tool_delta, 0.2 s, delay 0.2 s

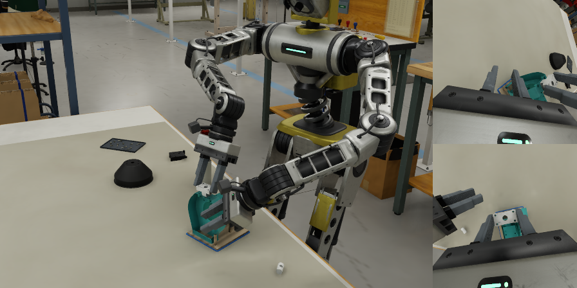R -22 563 1099, -28 90 -34, -71 4 70, 47. L -19 605 994, -72 64 26, -1 -39 92, 30. Base. Camera 724, 0 38 93, 100 -1 0

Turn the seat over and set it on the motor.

R498499502495507498490 L500500500 B500500500
